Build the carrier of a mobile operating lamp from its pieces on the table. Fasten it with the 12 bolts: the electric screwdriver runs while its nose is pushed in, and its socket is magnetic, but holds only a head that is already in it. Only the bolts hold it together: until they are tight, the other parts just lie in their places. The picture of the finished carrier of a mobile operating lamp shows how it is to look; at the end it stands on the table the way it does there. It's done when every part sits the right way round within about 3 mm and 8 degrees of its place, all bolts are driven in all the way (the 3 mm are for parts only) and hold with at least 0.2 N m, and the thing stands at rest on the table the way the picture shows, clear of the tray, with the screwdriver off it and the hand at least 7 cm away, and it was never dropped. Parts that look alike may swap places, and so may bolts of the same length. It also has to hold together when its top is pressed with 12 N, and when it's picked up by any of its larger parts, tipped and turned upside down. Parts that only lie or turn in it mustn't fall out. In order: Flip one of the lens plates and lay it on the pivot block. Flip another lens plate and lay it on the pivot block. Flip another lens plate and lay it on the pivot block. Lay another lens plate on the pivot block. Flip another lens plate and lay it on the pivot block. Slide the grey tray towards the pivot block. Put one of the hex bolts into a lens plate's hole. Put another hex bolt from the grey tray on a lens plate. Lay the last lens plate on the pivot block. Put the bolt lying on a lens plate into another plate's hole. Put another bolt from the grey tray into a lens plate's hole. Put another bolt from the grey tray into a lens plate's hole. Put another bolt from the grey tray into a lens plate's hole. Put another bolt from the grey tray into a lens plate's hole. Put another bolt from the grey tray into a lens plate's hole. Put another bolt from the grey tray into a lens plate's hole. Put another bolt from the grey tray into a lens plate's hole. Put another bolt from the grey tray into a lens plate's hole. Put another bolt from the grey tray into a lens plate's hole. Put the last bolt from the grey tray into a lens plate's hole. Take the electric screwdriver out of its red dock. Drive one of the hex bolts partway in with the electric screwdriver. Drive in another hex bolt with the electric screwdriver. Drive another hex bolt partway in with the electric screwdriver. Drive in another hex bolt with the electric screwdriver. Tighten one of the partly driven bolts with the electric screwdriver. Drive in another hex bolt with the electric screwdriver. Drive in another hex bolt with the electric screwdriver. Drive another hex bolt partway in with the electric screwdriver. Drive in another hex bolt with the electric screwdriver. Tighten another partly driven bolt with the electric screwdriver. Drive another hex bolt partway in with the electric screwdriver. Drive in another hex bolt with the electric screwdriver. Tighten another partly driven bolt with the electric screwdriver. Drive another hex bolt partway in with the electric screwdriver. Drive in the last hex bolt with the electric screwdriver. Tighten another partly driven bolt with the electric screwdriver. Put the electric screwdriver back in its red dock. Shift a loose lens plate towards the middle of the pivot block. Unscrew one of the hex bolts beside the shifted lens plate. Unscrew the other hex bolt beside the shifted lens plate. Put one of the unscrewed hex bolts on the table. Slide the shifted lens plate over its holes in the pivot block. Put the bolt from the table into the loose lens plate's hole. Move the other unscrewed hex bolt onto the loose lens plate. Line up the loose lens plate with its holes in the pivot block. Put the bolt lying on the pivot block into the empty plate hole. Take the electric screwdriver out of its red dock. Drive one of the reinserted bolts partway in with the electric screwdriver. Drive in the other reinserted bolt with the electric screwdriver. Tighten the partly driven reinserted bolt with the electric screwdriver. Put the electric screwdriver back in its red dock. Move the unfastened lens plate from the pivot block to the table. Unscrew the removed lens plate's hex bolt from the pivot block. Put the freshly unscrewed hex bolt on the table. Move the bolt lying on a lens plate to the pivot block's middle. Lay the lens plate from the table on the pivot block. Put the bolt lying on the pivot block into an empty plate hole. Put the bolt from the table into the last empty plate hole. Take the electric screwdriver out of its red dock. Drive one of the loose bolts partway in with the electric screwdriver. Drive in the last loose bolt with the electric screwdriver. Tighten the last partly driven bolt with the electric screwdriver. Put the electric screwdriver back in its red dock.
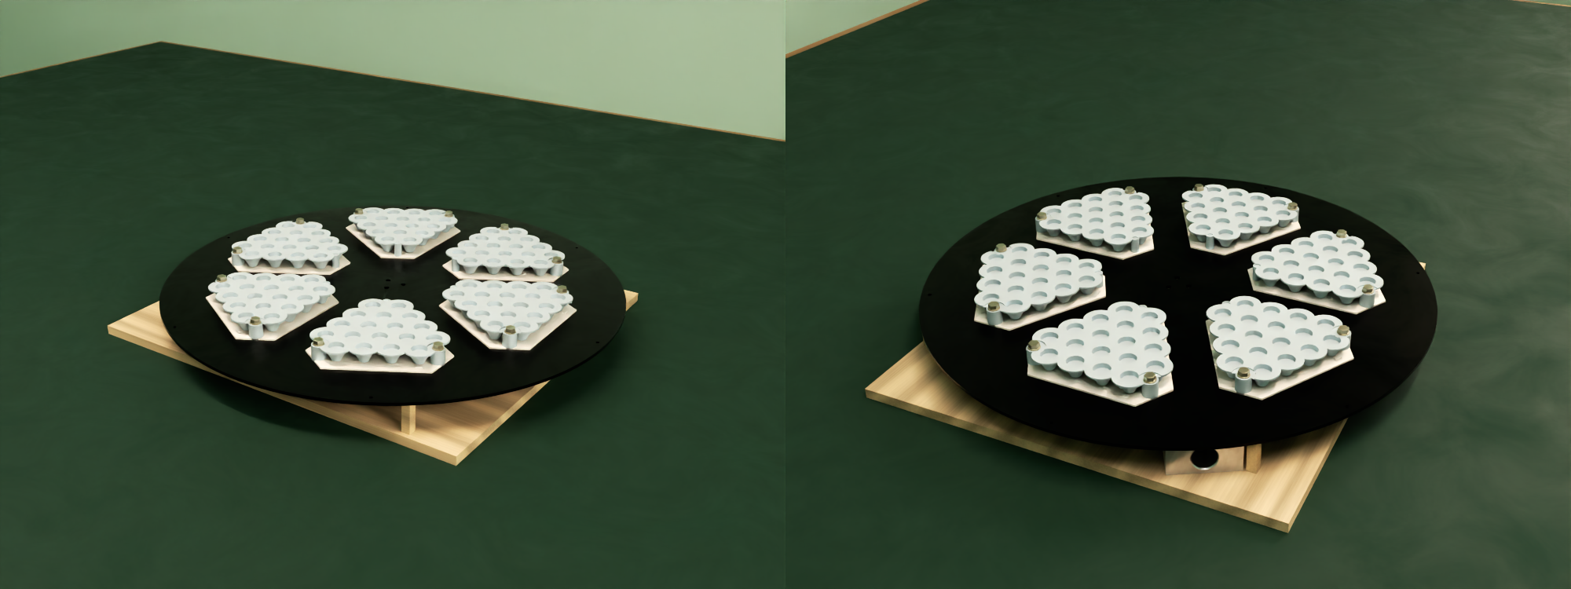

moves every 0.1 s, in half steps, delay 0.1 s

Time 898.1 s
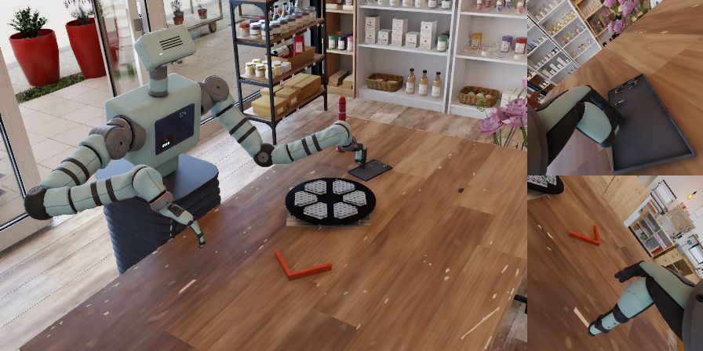C529 R431717557502600500589498454081t513489603i518587605m503589605e336683560 L579750708515598487439499420000t518463567i515461604m505463562e486728700

hold
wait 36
L500494500
L504488501
L513480504
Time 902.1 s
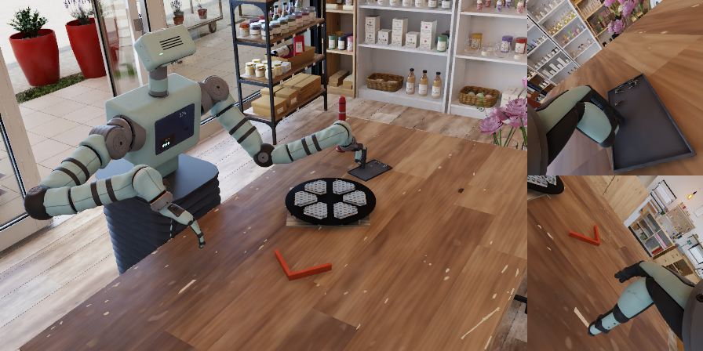C529 R431717557502600500589498454081t513489603i518587605m503589605e336683560 L580750708515598487439499420000t518463567i515461604m505463562e487728699

L521476507
L532480513
L544488516
L552494516
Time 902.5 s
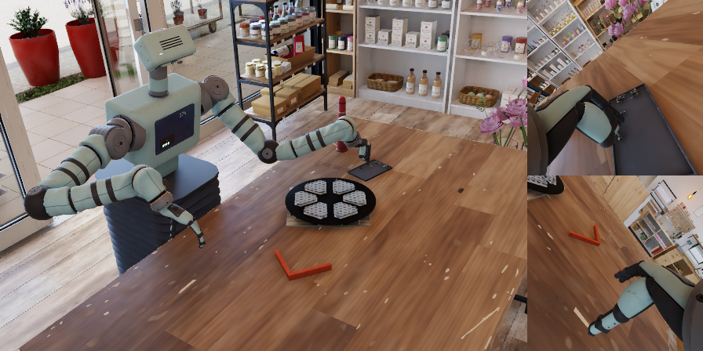C529 R431717557502600500589498454081t513489603i518587605m503589605e336683560 L586746709515598487439498420000t518463567i515461604m505463562e494722701

L549496516
L538496516
L524496513
L510496507
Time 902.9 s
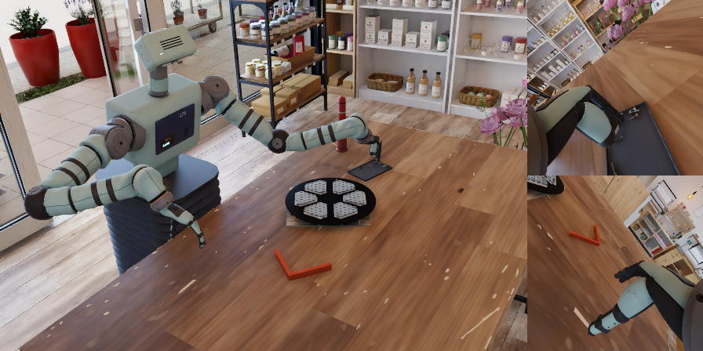C529 R431717557502600499589498454081t513489603i518587605m503589605e336683560 L596746713514598487440498420000t518463567i515461604m505463562e501715705

hold
hold
hold
hold
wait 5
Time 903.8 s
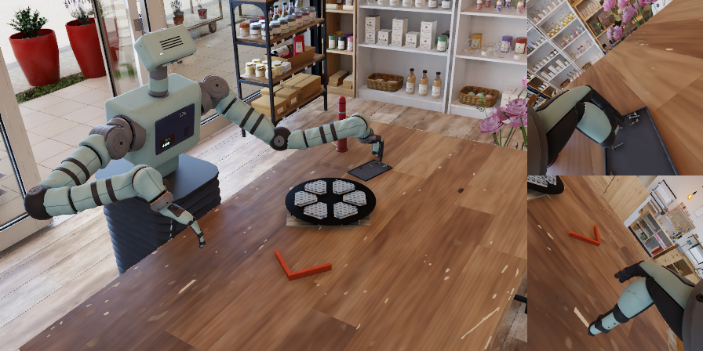C529 R431717557502600499589498454081t513489603i518587605m503589605e336683560 L597746713515598487439498420000t518463567i515461604m505463562e501715705

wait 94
L500502503
L503504506500498497500
L503504506
L501504504
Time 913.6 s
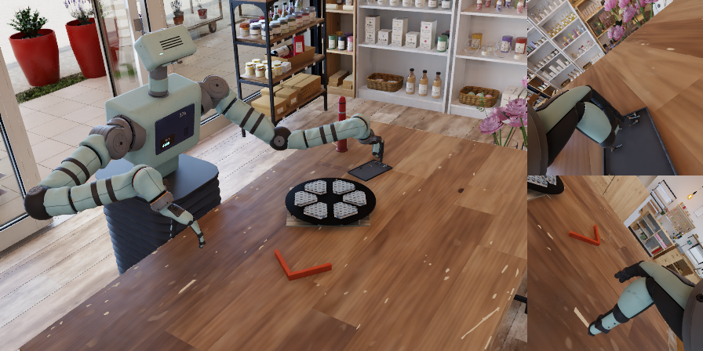C529 R431717557502600499589498454081t513489603i518587605m503589605e336683560 L597747713516598487440499420000t518463567i515461604m505463562e501715706

hold
hold
L497496503
hold
L499498501
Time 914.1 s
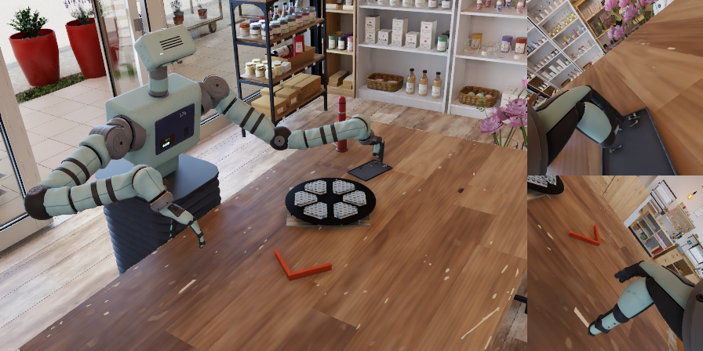C529 R431717557502600499589498454081t513489603i518587605m503589605e336683560 L597747714516598487440499420000t518463567i515461604m505463562e501715706

hold
L499498501
L499500501
L497504503
L497508503
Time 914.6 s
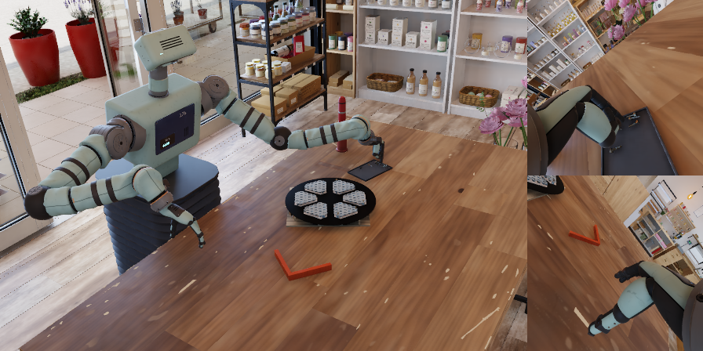C529 R431717557502600499589498454081t513489603i518587605m503589605e336683560 L597748714516598487440499420000t518463567i515461604m505463562e501715706

L499508501
L499504501
L499504501
L499504501
